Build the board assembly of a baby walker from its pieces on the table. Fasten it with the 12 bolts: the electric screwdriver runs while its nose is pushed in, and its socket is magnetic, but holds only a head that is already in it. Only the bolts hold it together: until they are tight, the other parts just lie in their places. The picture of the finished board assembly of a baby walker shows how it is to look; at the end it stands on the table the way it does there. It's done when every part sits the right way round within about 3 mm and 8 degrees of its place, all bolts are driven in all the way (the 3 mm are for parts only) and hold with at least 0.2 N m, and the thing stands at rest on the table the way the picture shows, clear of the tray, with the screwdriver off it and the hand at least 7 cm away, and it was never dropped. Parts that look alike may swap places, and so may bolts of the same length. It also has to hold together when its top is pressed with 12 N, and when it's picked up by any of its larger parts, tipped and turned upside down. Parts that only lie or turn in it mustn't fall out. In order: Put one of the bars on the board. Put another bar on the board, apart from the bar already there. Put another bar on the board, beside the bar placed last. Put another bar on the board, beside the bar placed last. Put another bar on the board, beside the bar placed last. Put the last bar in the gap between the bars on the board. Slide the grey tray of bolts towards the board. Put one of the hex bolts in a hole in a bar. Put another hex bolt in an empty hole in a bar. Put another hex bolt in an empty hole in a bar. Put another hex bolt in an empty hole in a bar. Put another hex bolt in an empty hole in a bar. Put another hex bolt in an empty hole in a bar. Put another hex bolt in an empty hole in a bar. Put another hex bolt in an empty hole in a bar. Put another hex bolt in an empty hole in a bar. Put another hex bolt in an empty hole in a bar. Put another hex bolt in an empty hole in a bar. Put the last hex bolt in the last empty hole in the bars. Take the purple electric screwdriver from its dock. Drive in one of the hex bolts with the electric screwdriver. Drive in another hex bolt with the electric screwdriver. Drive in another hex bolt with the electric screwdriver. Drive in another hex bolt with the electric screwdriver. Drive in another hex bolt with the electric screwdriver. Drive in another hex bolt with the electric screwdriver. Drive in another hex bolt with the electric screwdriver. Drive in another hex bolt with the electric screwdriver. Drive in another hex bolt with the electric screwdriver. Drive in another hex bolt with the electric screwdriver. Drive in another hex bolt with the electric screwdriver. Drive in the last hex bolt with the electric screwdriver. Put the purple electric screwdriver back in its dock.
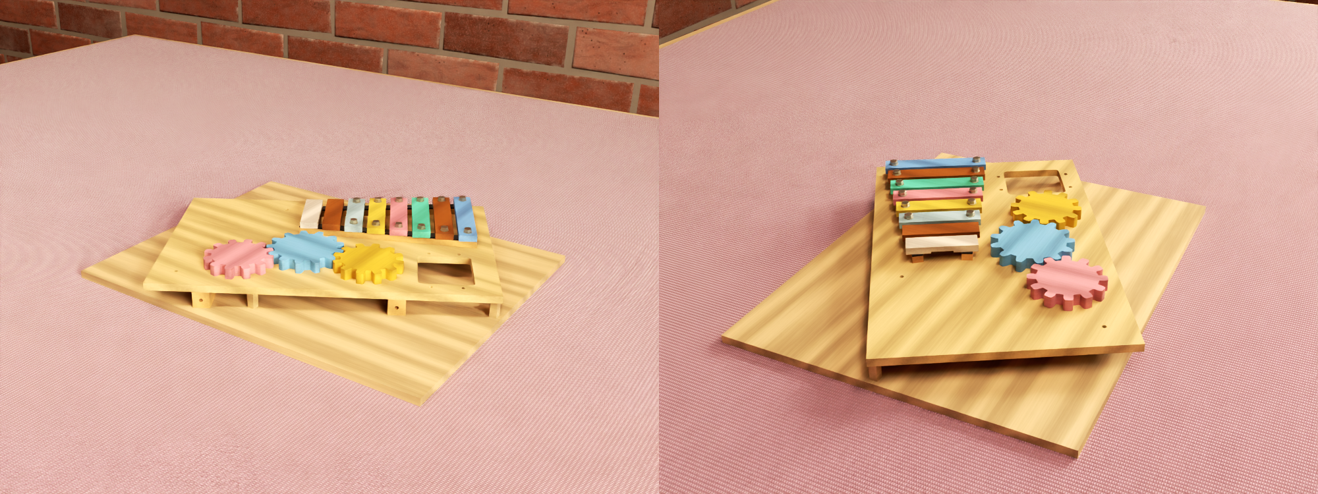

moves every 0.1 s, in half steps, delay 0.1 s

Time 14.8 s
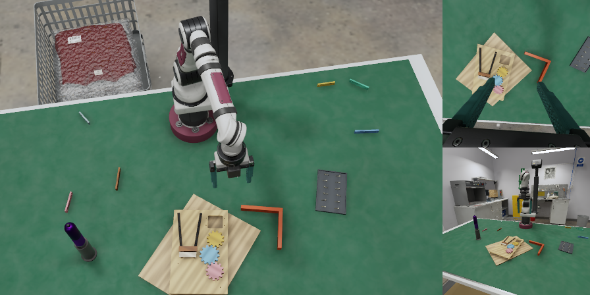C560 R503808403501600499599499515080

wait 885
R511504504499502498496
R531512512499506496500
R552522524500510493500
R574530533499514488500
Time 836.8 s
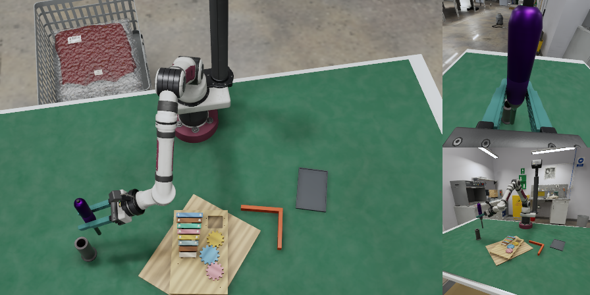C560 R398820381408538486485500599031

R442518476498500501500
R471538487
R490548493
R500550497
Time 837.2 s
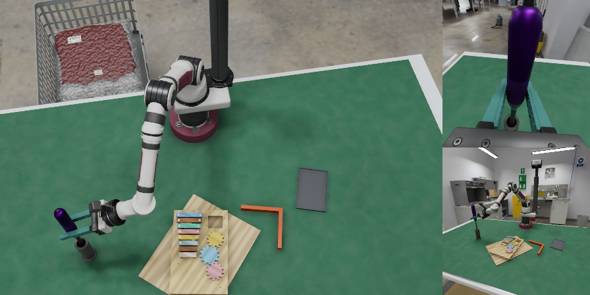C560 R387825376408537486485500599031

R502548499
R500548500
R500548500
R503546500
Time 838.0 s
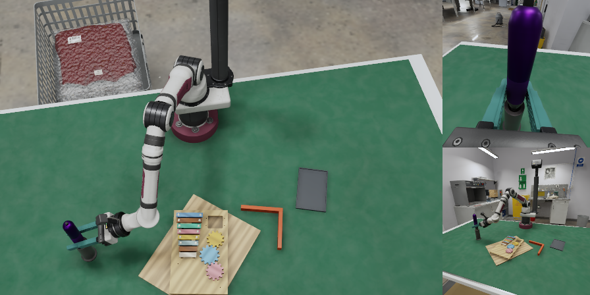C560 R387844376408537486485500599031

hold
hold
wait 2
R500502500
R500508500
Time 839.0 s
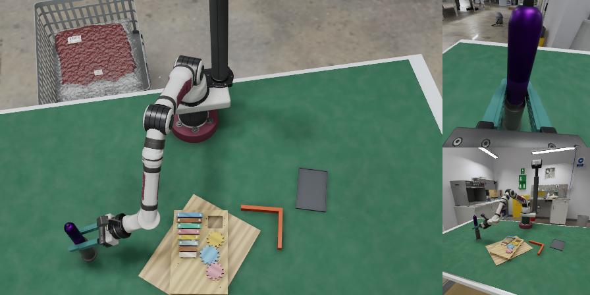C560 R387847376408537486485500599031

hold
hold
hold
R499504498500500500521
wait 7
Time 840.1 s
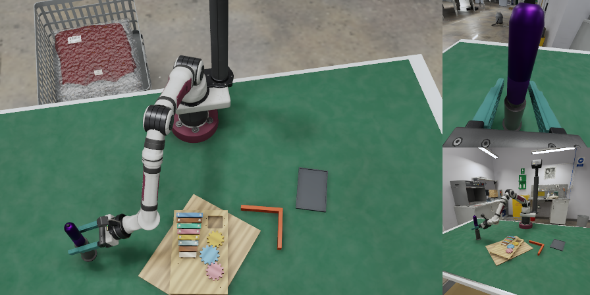C560 R387847376408537486485500599051

hold
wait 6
R510496503
R524490505
R536484506
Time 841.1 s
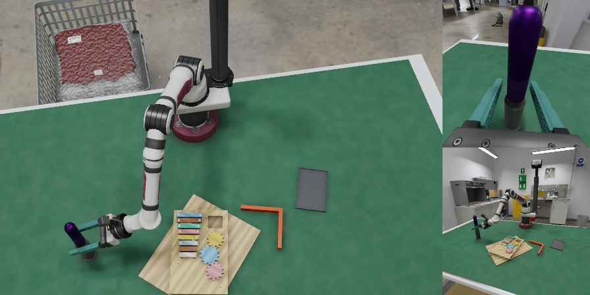C560 R389847376408537486485500599052

R545480507
R552480509
R553480508
R544482505
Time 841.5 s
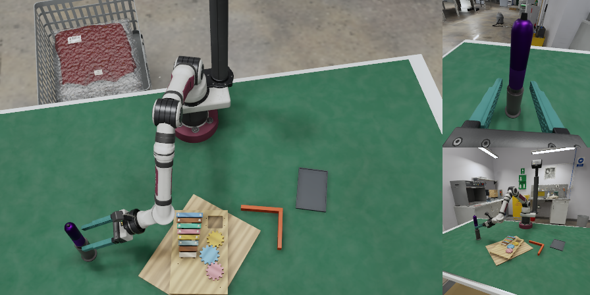C560 R399843378408537486485500599052

R532486503
R520492503
hold
hold
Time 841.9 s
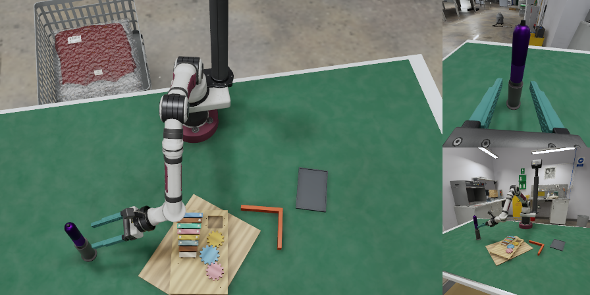C560 R405840379408537486485500599052

hold
hold
hold
hold
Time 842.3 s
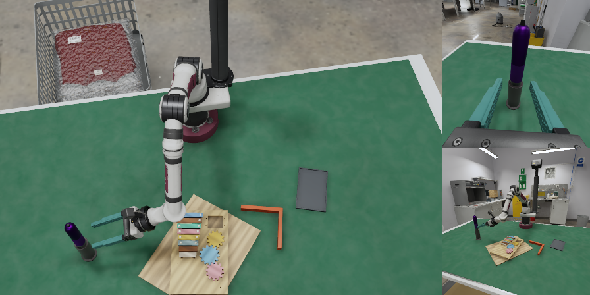C560 R405840379408537486485500599052

hold
hold
hold
hold
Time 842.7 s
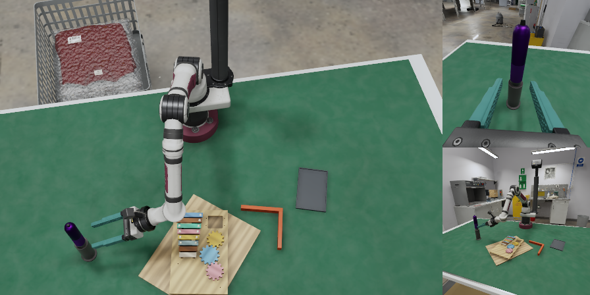C560 R405840379408537486485500599052

done
